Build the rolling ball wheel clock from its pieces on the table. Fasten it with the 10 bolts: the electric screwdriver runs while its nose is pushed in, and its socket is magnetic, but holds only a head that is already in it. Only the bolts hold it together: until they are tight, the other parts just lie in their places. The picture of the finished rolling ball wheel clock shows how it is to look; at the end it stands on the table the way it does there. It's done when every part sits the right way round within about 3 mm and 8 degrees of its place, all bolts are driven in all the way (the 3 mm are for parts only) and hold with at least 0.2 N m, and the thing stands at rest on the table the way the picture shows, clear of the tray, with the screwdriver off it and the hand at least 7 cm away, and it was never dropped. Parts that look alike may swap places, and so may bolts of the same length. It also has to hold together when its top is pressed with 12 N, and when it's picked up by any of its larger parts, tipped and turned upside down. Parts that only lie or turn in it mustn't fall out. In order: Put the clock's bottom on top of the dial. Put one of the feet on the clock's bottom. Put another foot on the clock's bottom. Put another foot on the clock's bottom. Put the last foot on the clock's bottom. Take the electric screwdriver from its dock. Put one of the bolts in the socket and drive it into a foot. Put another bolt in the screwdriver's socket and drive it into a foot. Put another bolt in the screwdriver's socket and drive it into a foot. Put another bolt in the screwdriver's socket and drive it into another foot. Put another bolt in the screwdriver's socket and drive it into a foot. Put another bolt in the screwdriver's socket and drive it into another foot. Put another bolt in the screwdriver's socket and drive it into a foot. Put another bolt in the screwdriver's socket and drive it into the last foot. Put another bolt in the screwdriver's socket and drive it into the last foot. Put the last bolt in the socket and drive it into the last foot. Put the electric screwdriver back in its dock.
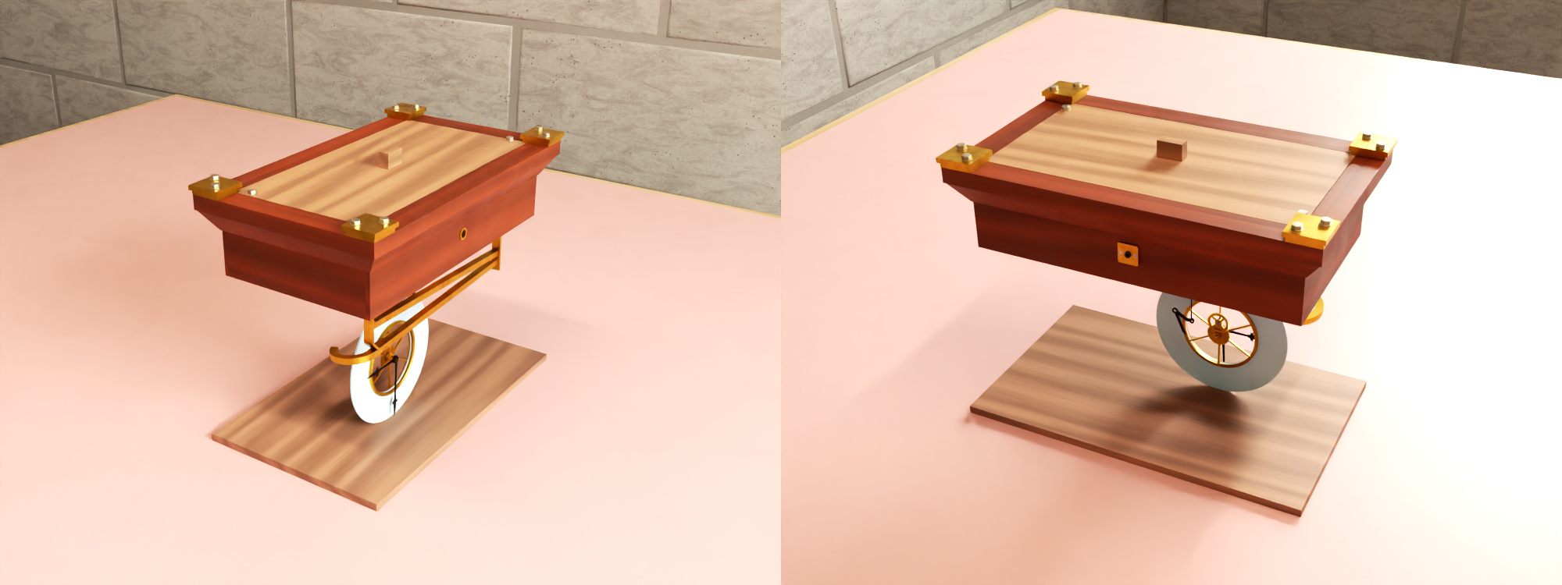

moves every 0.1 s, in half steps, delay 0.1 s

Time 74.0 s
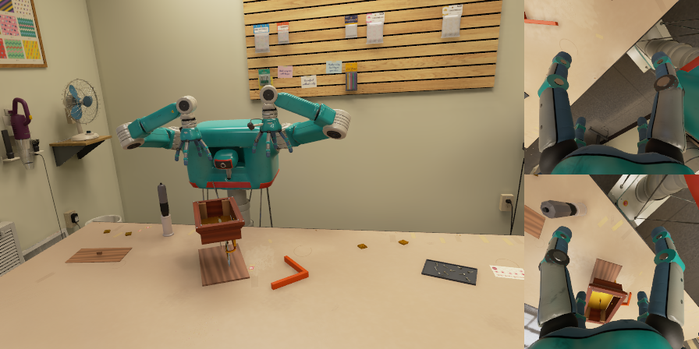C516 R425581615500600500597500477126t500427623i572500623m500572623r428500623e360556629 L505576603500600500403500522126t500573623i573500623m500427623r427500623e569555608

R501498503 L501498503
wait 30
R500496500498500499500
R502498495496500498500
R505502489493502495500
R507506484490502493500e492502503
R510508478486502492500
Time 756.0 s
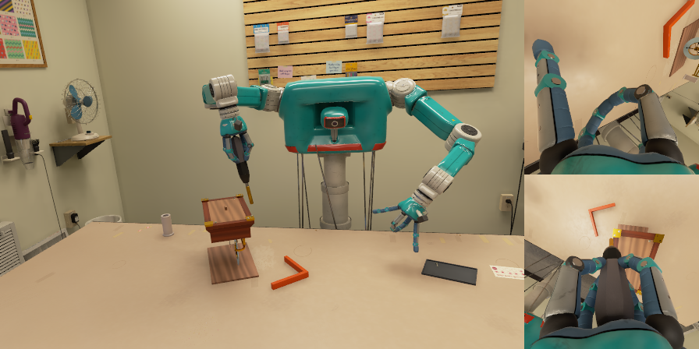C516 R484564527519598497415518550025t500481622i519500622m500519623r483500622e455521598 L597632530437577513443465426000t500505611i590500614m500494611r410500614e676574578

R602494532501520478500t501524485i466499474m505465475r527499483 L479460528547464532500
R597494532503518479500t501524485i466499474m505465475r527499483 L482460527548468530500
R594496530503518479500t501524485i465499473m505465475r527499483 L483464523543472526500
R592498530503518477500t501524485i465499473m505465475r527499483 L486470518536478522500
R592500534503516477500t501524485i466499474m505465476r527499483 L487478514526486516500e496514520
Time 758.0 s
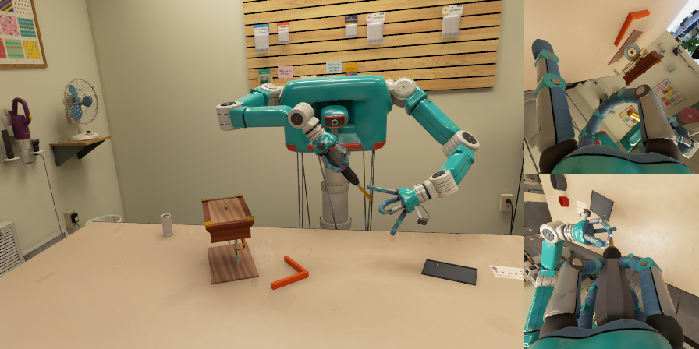C516 R561580543559580489457543579025t500481622i519500622m500519623r483500622e469538590 L589620538411543515483499401000t500505611i590500614m500494611r410500614e679580587

Rt501525485i466499474m505465475r527499483
Rt501525485i466499474m505465475r527499483
Rt501525485i466499474m505465475r527499483
Rt501524485i466499474m505465475r527499483
Rt501524485i466499474m505465475r527499483
Rt501525485i466499474m505465475r527499483
Rt501525485i466499474m505465475r527499483
Rt501525485i466499474m505465475r527499483
Rt501524485i466499474m505465475r527499483
Rt501524485i466499474m505465475r527499483
Rt501525485i466499474m505465475r527499483
Rt501525485i466499474m505465475r527499483
Rt501525485i466499474m505465475r527499483
Rt501524485i466499474m505465475r527499483
Rt501524485i466499474m505465475r527499483
Rt501525485i466499474m505465475r527499483
Rt501525484i466499473m505465475r527499483
R501496503t501525485i466499474m505465475r527499483
R508504501t501524485i466499474m505465475r527499483
R513512499t501524485i466499474m505465475r527499483
R518516499t501525485i466499474m505465475r527499483
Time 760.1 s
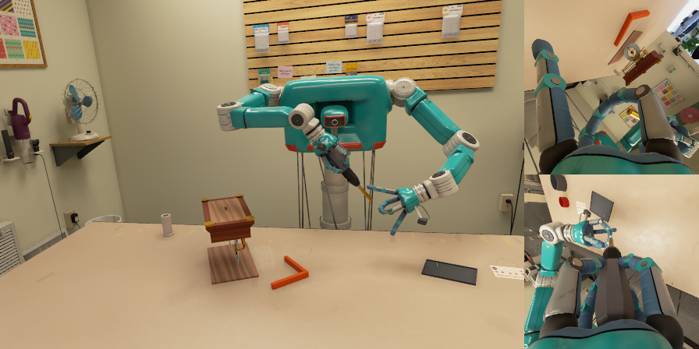C516 R562582543560580489457543579025t500481622i519500622m500519623r483500622e470540589 L589620538411543515483499401000t500505611i590500614m500494611r410500614e679580587

R516516498t501525485i466499474m505465475r527499483
R513510499t501525485i466499474m505465475r527499483
R511504500t501524485i466499474m505465475r527499483
R507502499t501524485i466499474m505465475r527499483 L501494503
R504500500t501525485i466499474m505465475r527499483
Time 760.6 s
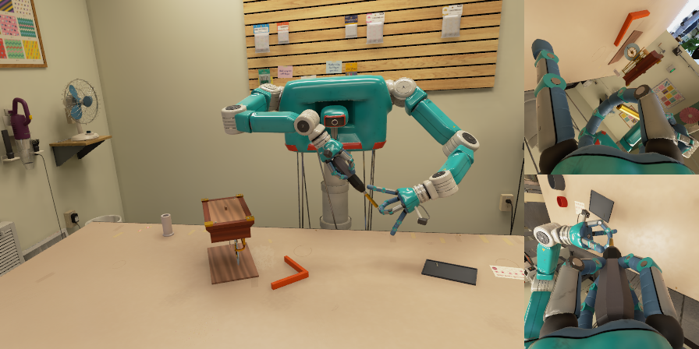C516 R565586542559580489457543579025t500481622i519500622m500519623r483500622e473542588 L589620538411543515483499401000t500505611i590500614m500494611r410500614e679580587

R504498502t501525484i466499473m505465475r527499483
Rt501525485i466499474m505465475r527499483
R501496503t501524485i465499473m505465475r527499483
R499496502t501524485i466499473m505465475r527499483
Rt501524485i466499474m505465475r527499483
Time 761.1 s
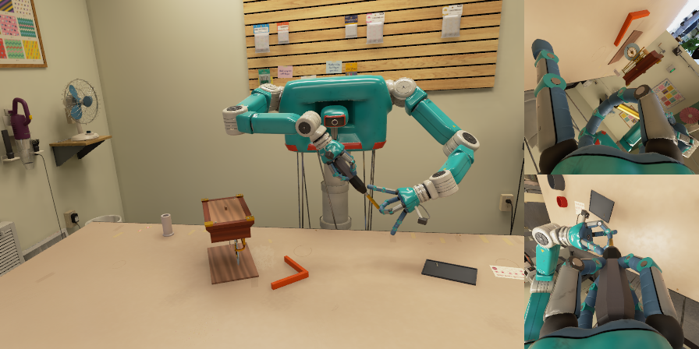C516 R566587542560580489457543579025t500481622i519500622m500519623r483500622e474542588 L590619538411543515483499401000t500505611i590500614m500494611r410500614e679580587

R501496503t501525485i466499474m505465475r527499483
Rt501525485i465499473m505465475r527499483
R501496503t501524485i465499473m505465475r527499483
R503496503t501524485i466499474m505465475r527499483
R503498503t501524485i466499474m505465475r527499483 Lt500498498
R504498502t501525485i466499474m505465475r527499483
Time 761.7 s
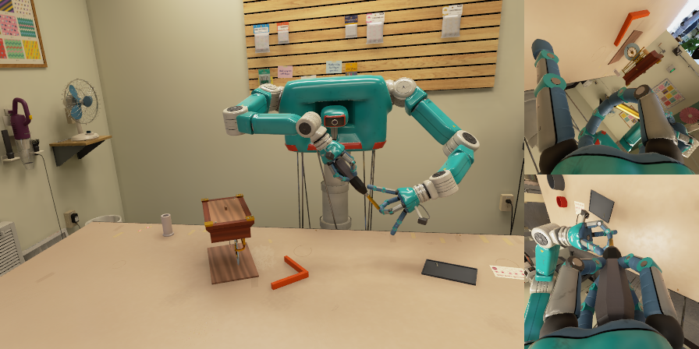C516 R566588542560580489457543579025t500481622i519500622m500519623r483500622e474543588 L589619538411543515483499401000t500505611i590500614m500494611r410500614e679580587

R502498501496496500500t501525485i466499474m505465475r527499483 Lm500503498
R499494502479472504500t501525485i466499475m505465475r527499483
R498492505463452505500t501524485i466499474m505465475r527499483
R500494504469460506500t501524485i466499473m505465475r527499483
R502496501479472504500t501525485i466499474m505465475r527499483
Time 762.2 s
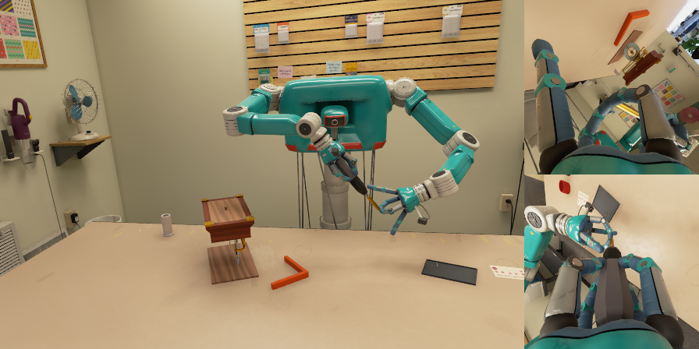C516 R566588542559580489438554556025t500481622i519500622m500519623r483500622e474543588 L589619538411543515483499401000t500504611i590500614m500493612r410500614e679580587

R502494501472462505500t501525484i466499474m505465475r527499483 Lt500499499
R499492502462450507500t501525485i466499474m505465475r527499483
R501494503468458503500t501524485i466499473m505465475r527499483
R502496501479472502500t501524485i465499473m505465475r527499483
R500494500472464505500t501525485i466499474m505465475r527499483
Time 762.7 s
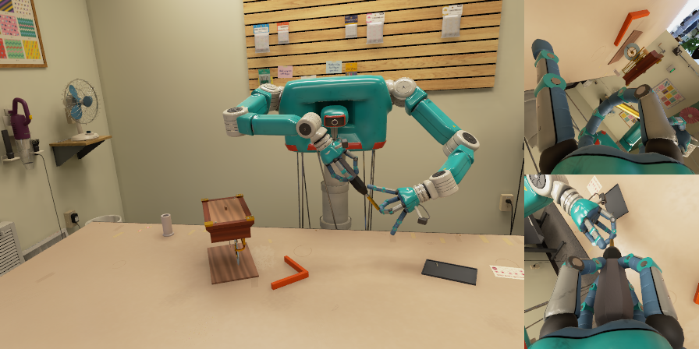C516 R567588542560579489422561515025t500481622i519500622m500519623r483500622e474544588 L590619538411543515483499401000t500505611i590500614m500494611r410500614e679580587

R499492502460448506500t501525484i466499474m505465475r527499483
R499494502467458505500t501525485i465499473m505465475r527499483
R502496501481476503500t501525485i465499473m505465475r527499483
R502498501486482502500t501524485i465499473m505465475r527499483
R501496503486482502500t501524485i465499473m505465475r527499483
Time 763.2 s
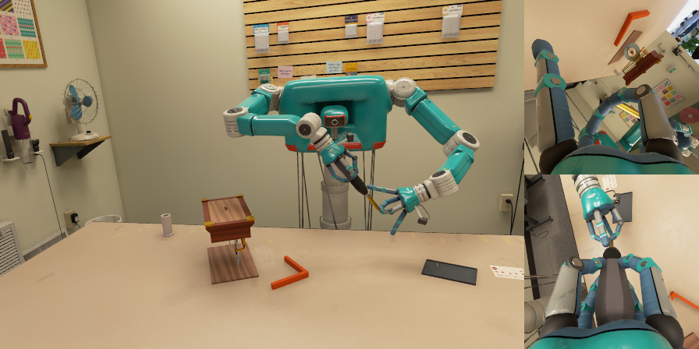C516 R567588541560579489422556474025t500481622i519500622m500519623r483500622e475544588 L590619538411543515483499401000t500505611i590500614m500494611r410500614e679580587

R498492504491488500500t501524485i465499473m505465475r526499483
R496488505t501525485i465499473m505465475r527499483
R494486504t501525484i465499473m505465475r527499483
R492484503t501525485i465499473m505465475r527499483
R489482504t501524485i465499473m505465475r527499483
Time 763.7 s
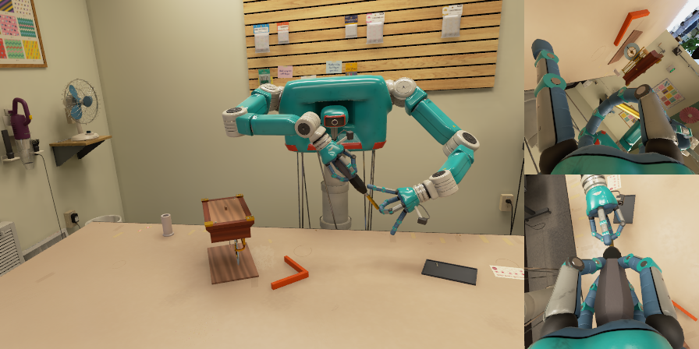C516 R566587542561579489423555468025t500481622i519500622m500519623r483500622e473544588 L589619538411543515483499401000t500505611i590500614m500494611r410500614e679580587

R487480505t501524485i465499473m505465475r527499483
R489478506t501525485i465499473m505465475r527499483
R491480505t501525484i465499473m505465475r527499483 L501498503
Rt501525485i465499473m505465475r527499483
Rt501524485i465499473m505465475r527499483
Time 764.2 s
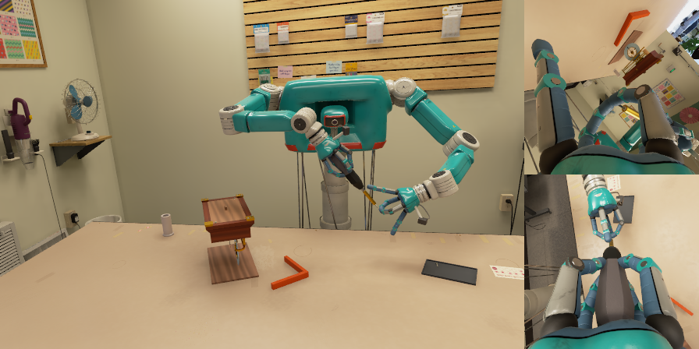C516 R563583542561579489423555468025t500481622i519500622m500519623r483500622e471542589 L589620538411543515483499401000t500504610i590500614m500495611r410500614e679580587

Rt501524485i465499473m505465475r527499483 L499496502
Rt501525485i465499473m505465475r527499483
Rt501525484i465499473m505465475r527499483
Rt501525485i465499473m505465475r527499483
Rt501524485i465499473m505465475r527499483
Rt501524485i465499473m505465475r527499483
Rt501525485i465499473m505465475r527499483
Rt501525485i465499473m505465475r527499483
Rt501525485i465499473m505465475r527499483
Rt501524485i465499473m505465475r527499483
Rt501524485i465499473m505465475r527499483
R498492504t501525485i465499473m505465475r527499483 L502496501
R494486504t501525485i465499473m505465475r527499483 L506496501
R486476502t501525485i465499473m505465475r527499483 L513496499
R476464505t501524485i465499473m505465475r527499483 L525498498498502499500
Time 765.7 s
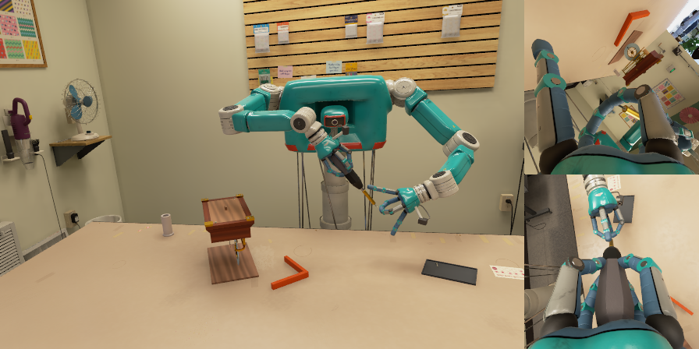C516 R562582542561579489423555468025t500481622i519500622m500519623r483500622e470541590 L590620537411543515483499402000t500504610i590500614m500495611r410500614e679580587

R464456506499500502500t501524485i465499473m505465475r527499483 L533502495493504497500
R448450503503502503500t501525485i465499473m505465475r527499483 L541506492484508491500t500501500i503500497m500500499r497500498
R434448501504506506500t501525485i465499473m505465475r527499483 L546510490476514485500t500504500m500496500r497500497
R427456503506508507500t501525485i465499473m505465475r527499483 L545514487466520478500t500506501m500494501r495500495
R420466504509510510500t501524485i465499473m505465475r527499483 L543518486459526473500t500506501i504500497
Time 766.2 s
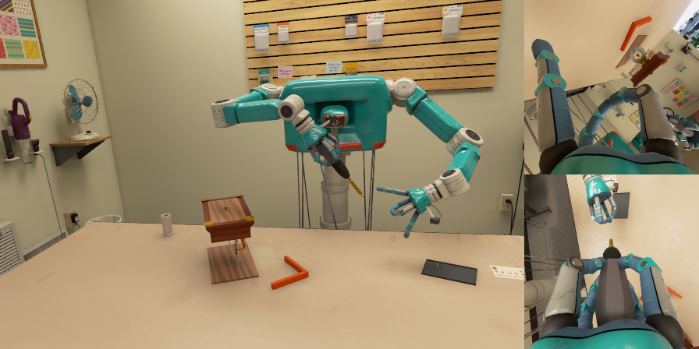C516 R548571543557581489420553471025t500481622i519500622m500519623r483500622e460533594 L601623535417553516474487404000t500507610i590500614m500493610r408500612e683576586

R414472501510510513500t501524485i465499473m505465475r527499483 L540518483456530470500r496500497
R410474500510512513500t501525485i465499473m505465475r526499483 L541518481456534470500i503500497
R410476500511512514500t501525485i465499473m505465475r527499483 L541520481459536469500i503500497
R411478502511512514500t501525485i465499473m505465475r526499483 L541522481464538469500i504500497
R411480502510514513500t501525485i465499473m505465475r526499483 L543522482466540468500
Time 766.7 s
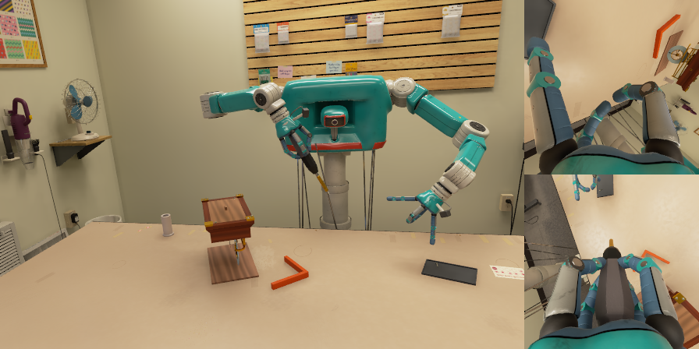C516 R524565542546588492412544485025t500481622i519500622m500519623r483500622e451526601 L613630530441580512439465428009t500512611i593500611m500489611r403500608e684569581

R411482502508514512500t501525485i465499473m505465475r526499483 L542524484467542466500
R411484502507512514500t501525485i465499473m505465475r526499483 L540522485471544467500
R412484501509512515500t501524485i465499473m505465475r526499483 L540522483475546467500
R411486502509514515500t501524485i465499473m505465475r526499484 L542524484479548464500
R409488503507514514500t501525485i465499473m505465475r526499484 L540524483480548465500
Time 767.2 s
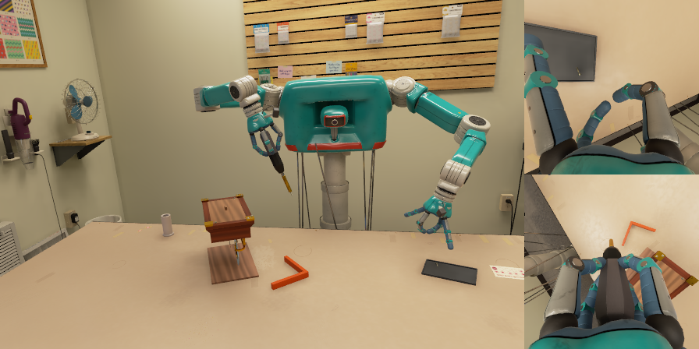C516 R498562542533594494406533500025t500481622i519500622m500519623r483500622e445521608 L626638524474596506407476471009t500511611i596500609m500489611r404500608e681564576

R405492506507514514500t501525485i465499473m505465475r526499484 L534526487485540469500
R405492508507514514500t501525485i465499473m505465475r526499484 L528532491490532474500
R409494503504514515500t501524485i465499473m505465475r526499484 L518536493493524482500
R412494496504514515500t501524485i465499473m505465475r526499484 L511532496496514489500
R412494496506514516500t501525485i465499473m505465475r526499484 L506526501498506495500
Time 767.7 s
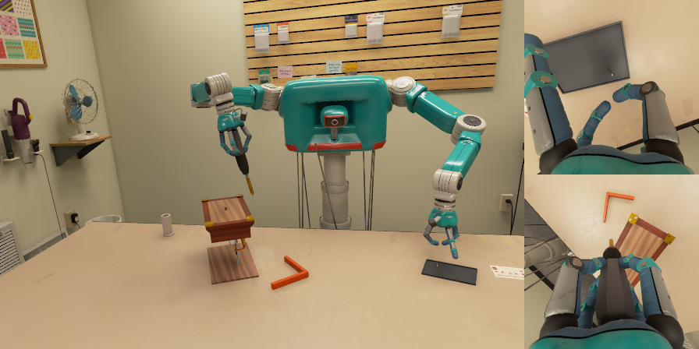C516 R472562542519598496403519515025t500481622i519500622m500519623r483500622e441519613 L634647520499600500400499504009t500511611i596500609m500489611r404500608e675565573

R411494498504516515500t501525485i465499473m505465475r526499484 L504516502
R410494500504516515500t501525485i465499473m505465475r526499484 L499506502
R412492501504514515500t501524485i465499473m505465475r526499484
R424492499503512512500t501524485i465499473m505465475r526499484
R435494500502510510500t501525485i465499473m505465475r526499484
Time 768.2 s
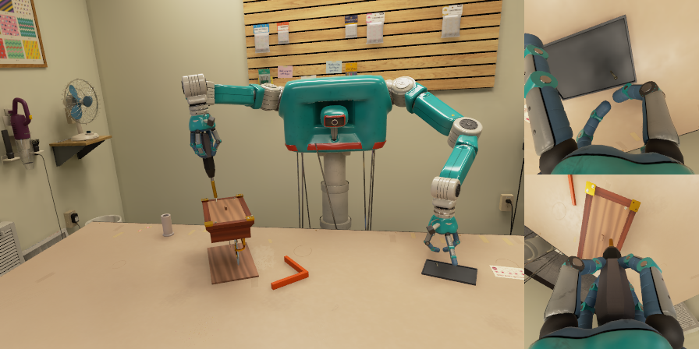C516 R447562541505600499405505529025t500481622i519500622m500519623r483500622e442517613 L634651520500600500400500505009t500511611i596500609m500489611r404500608e674566573

R455494502500508509500t501525485i465499473m505465475r526499484
R472494503t501525485i465499473m505465475r526499484
R488492503501502503500t501524485i465499473m505465475r526499484
Rt501524485i465499473m505465475r526499484
R501494503499500502500t501524485i465499473m505465475r526499484
